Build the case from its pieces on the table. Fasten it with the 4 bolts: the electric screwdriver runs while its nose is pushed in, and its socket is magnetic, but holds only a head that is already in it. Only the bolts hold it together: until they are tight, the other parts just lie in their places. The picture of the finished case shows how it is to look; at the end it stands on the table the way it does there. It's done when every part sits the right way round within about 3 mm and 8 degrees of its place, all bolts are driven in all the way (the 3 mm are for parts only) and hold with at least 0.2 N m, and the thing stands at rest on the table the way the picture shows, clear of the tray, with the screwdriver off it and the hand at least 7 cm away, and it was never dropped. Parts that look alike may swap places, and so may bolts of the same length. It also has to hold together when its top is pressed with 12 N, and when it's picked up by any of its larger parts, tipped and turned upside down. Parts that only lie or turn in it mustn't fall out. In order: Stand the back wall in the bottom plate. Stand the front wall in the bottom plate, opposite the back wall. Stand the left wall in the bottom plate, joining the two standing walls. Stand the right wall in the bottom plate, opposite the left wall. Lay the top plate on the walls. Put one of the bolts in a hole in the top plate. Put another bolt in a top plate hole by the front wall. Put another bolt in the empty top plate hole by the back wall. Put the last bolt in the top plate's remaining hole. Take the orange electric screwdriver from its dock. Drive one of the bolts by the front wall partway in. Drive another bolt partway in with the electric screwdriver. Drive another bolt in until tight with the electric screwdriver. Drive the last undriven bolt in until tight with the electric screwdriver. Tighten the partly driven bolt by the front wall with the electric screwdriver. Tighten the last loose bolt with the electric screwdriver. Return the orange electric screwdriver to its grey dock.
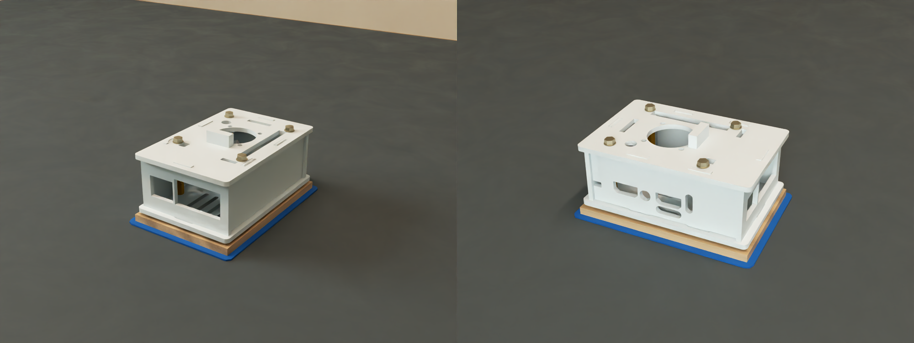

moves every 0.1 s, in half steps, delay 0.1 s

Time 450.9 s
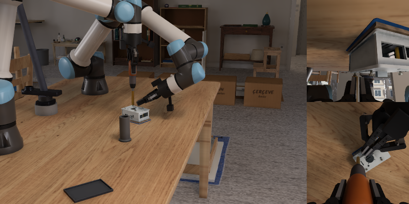C515 R476577663499600501526501404034 L484611659418551526470500405004

hold
R502500498
R502500500
R502500502
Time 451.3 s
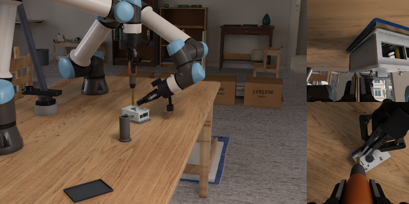C515 R476577662498600501526501404034 L484611659418551526470500405004

hold
R498498500
R498498500
hold
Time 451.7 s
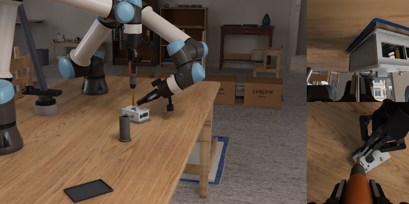C515 R476577663498600501526501404034 L484611659418551526470500405004

hold
hold
hold
hold
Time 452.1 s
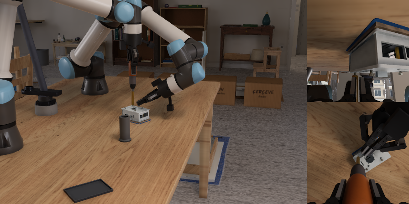C515 R476578663498600501526501404034 L484611659418551526470500405004

hold
R502498500
hold
R500500500
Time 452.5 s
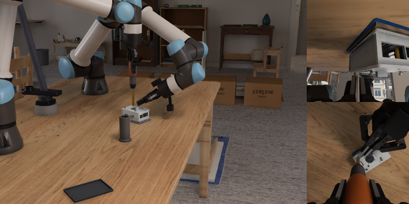C515 R476578663498600501526501404034 L484611659418551526470500405004

R498500502
R496500501
hold
R497500496
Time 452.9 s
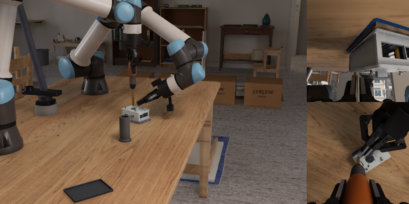C515 R476578663499600501526501404034 L484611659418551526470500405004

R501500496
R502500498
R500500500
hold
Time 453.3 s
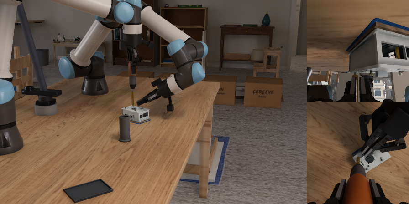C515 R476578662499600501526502404034 L484611659418551526470500405004

hold
R500500500
hold
hold
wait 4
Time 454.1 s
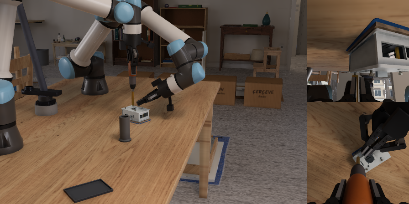C515 R476578662499600501526501404034 L484611659418551526470500405004

hold
hold
R500500500500488500500
R500502500500454500500
R500502500498422500500
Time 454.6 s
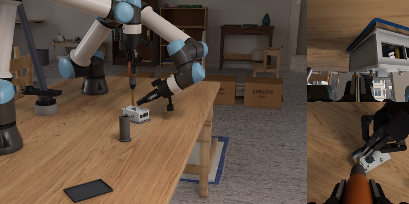C515 R476578662499600501541501409034 L484611659418551526470500405004

R500502500498410500500
R500502498500408500500
R500502498500408500500
R500502500498408500500
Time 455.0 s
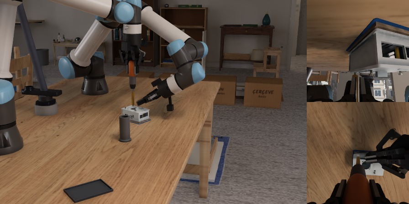C515 R476578662499600501590502456034 L484611659418551526470500405004

R502502502498410500500
R502502500500410500500
R500502500500408500500
R498502500500408500500
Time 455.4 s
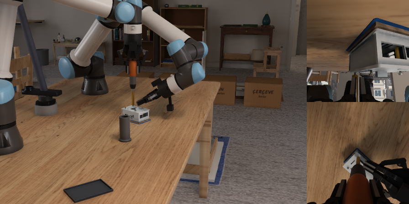C515 R476578662498600500599502515034 L484611659418551526470500405004

R498502500500408500500
R498502500500420500500
R498502500500456500500
hold
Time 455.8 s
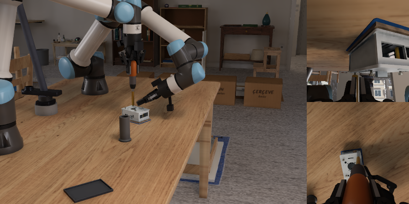C515 R476578662499600500571501571034 L484611659418551526470500405004

R500502500500498502500
hold
hold
hold
